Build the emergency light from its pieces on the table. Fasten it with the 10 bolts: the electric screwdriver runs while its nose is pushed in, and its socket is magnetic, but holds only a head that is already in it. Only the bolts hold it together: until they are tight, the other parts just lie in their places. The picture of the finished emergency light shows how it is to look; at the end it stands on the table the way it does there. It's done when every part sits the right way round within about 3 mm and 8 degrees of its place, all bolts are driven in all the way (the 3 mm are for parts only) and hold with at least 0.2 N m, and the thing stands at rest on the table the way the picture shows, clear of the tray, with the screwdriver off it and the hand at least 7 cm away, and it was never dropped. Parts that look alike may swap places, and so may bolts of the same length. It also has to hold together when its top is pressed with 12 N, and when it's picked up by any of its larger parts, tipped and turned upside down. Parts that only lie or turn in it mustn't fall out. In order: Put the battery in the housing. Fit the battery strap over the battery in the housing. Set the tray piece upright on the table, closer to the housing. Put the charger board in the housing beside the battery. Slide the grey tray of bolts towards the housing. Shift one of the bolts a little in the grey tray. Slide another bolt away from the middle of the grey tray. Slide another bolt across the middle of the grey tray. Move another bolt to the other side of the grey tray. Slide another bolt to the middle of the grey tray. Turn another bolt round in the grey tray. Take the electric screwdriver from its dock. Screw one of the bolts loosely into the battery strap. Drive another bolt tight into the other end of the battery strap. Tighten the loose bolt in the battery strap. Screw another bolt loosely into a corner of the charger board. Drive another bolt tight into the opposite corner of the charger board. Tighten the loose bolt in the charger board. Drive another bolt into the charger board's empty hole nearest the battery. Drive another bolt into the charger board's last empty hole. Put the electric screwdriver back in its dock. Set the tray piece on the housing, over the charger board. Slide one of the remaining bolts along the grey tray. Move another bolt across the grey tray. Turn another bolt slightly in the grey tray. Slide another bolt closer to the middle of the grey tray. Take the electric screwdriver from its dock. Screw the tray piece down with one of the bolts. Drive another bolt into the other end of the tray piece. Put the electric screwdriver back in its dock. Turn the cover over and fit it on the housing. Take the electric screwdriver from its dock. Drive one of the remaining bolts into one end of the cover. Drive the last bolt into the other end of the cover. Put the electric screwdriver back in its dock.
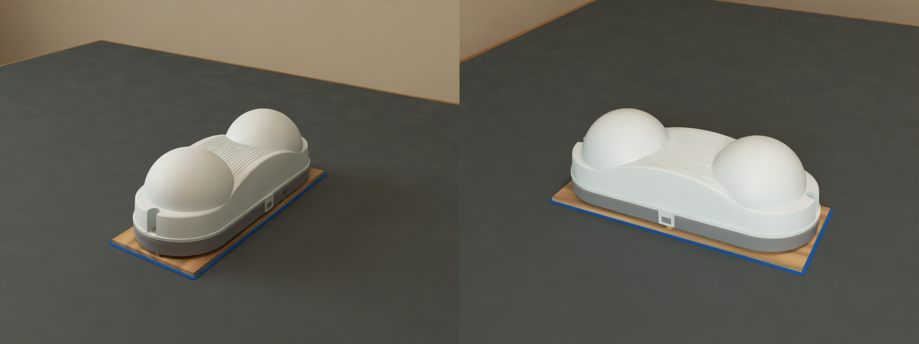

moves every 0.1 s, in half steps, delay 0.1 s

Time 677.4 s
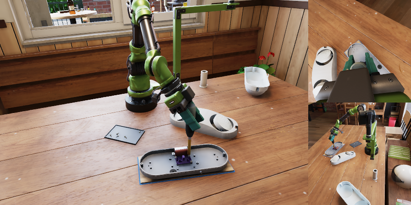C529 R531598389556579474457501410035e485513469

R471466487521520496500
R460482478528530493500
R458494474530534494500
R459502476529534495500
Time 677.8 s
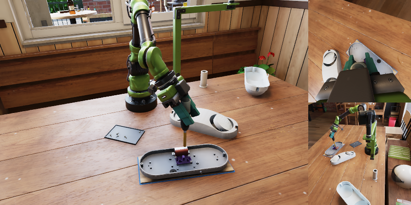C529 R525592386554581477444515418035e485513469

R456508479529534495500
R455510482529534495500
R454514483529534495500
R454518487530534494500
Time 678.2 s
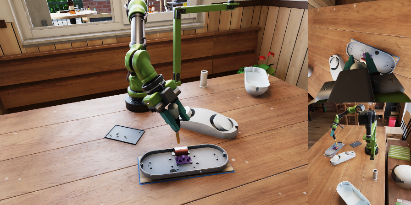C529 R516593381552584482426533441035e485515463

R449518492530534494500
R447520493529534495500
R446522495530534497500
R446524500530534497500
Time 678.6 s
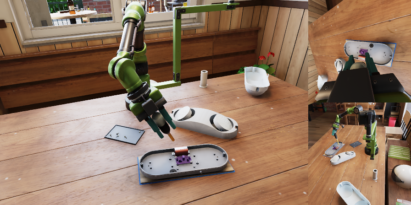C529 R505597379552585488417547471035e483518457

R446524504529534495500
R445526507529534495500
R446526509530534497500
R446526513530534497500
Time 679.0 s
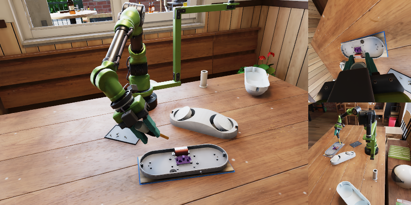C529 R493603379552585494415553505035e481522452

R446528518529534495500
R446528522529536495500
R448526526530536497500
R450526529530534497500
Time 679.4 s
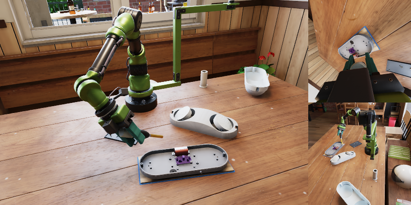C529 R481609383554584498423551539035e477525447

R452526533529534495500
R452526535529534495500e490514485
R454524538531534496500
R455524540531534496500
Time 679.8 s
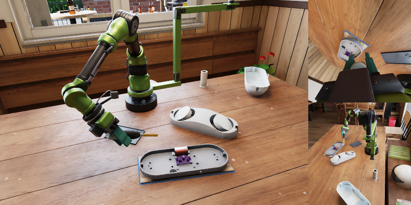C529 R470615390557582502439541568035e474528444

R457524544530534497500
R461520546529534495500
R463518547530534494500
R464516549530532494500
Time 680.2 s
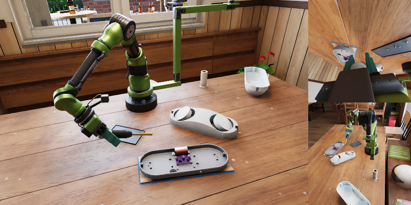C529 R460621400561579505462524589035e471530442

R468514552531532496500
R470514553531534496500
R473512554531534496500
R476510554530532494500
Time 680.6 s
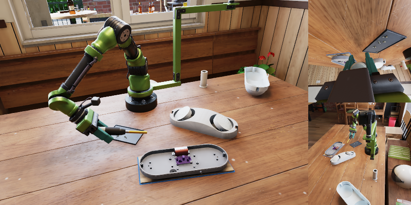C529 R453624411565576507487502599035e467532441

R478506555530532494500
R482504554530532494500
R485502555530532494500
R488500553530532494500
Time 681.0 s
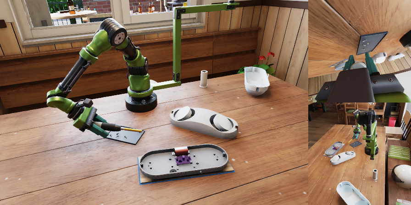C529 R448626423570571507512479597035e463534440

R488498553530532494500e491510496
R490496552532532493500
R493494548532530493500
R494492547532530493500
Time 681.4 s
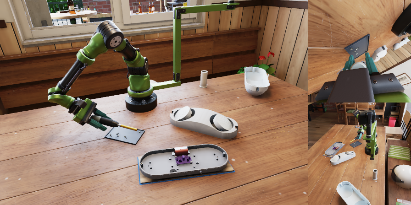C529 R446626435575567505534456583035e460536439

R498490546531530491500
R499488543531530491500
R500486540533530490500
R501486538533530490500
